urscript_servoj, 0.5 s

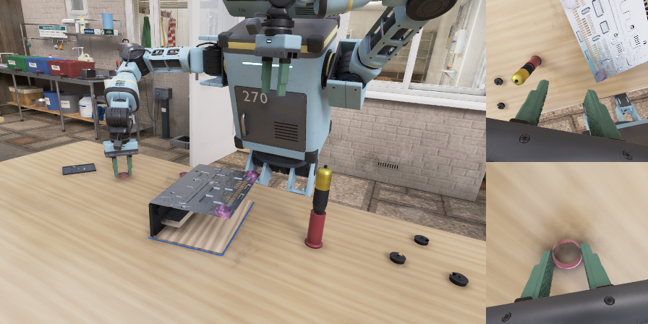R joints 107 81 -123 110 -105 56 -22, 349 -459 22, 0 0 -100, 83 -56 0, 36. L joints 153 33 -109 112 -56 83 41, 398 125 391, 0 0 -100, -50 -87 0, 48. Torso joints 452. Base. Camera 1105 397 480, -84 -41 -35, -45 89 5
servoj([1.8726, 1.4141, -2.1472, 1.9254, -1.8331, 0.9778, -0.3765]) # right
rq_move(172) # right
servoj([2.6687, 0.5709, -1.9025, 1.9541, -0.9726, 1.4528, 0.7233]) # left
rq_move(144) # left
set_torso([0.452])
set_base([0.000, 0.000, 0.0000])

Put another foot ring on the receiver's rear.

servoj([1.9471, 1.3171, -2.0499, 2.0150, -1.7796, 1.1520, -0.4817]) # right
rq_move(254) # right
servoj([2.6683, 0.5706, -1.9023, 1.9536, -0.9723, 1.4534, 0.7218]) # left
